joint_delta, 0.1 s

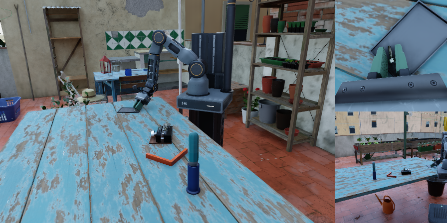R joints 83 45 127 111 47 10, 240 -374 785, 72 -26 -64, -34 -94 0, 18. Torso joints 472. Base. Camera 1533 494 1277, -85 -42 -32, -43 90 -3

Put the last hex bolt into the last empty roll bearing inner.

R500500500500500500490 B500500500
